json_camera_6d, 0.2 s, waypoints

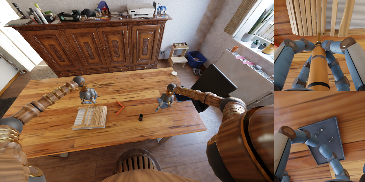R 318 144 1097, 1 61 79, -64 -60 47, 8, tips 0 -14 163, 146 0 158, 0 14 163, -144 0 160. L -438 99 951, 0 61 79, -67 59 -45, 23, tips 0 21 179, 22 -6 178, -6 -22 178, -20 7 177. Base. Camera 989, 0 -61 -79
{"right": {"position": [0.318, 0.144, 1.097], "rotation": [-0.767, 0.512, -0.387, -0.642, -0.604, 0.473], "gripper": 0.008, "thumb": [0.000, -0.014, 0.163], "index": [0.146, 0.000, 0.158], "middle": [0.000, 0.014, 0.163], "ring": [-0.144, 0.000, 0.160]}, "left": {"position": [-0.438, 0.099, 0.951], "rotation": [0.741, 0.535, -0.406, -0.671, 0.587, -0.452], "gripper": 0.023, "thumb": [0.000, 0.021, 0.179], "index": [0.022, -0.006, 0.178], "middle": [-0.006, -0.022, 0.178], "ring": [-0.020, 0.007, 0.177]}, "base": [0.000, 0.000, 0.000]}

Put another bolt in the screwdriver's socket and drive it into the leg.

{"right": {"position": [0.319, 0.144, 1.096], "rotation": [-0.761, 0.519, -0.389, -0.648, -0.601, 0.468], "gripper": 0.008, "thumb": [0.000, -0.014, 0.163], "index": [0.146, 0.000, 0.158], "middle": [0.000, 0.014, 0.163], "ring": [-0.147, 0.000, 0.156]}, "left": {"position": [-0.437, 0.100, 0.950], "rotation": [0.740, 0.534, -0.409, -0.672, 0.588, -0.450], "gripper": 0.007, "thumb": [0.000, 0.008, 0.172], "index": [0.004, 0.000, 0.169], "middle": [0.000, -0.003, 0.168], "ring": [-0.004, 0.001, 0.168]}, "base": [0.000, 0.000, 0.000]}
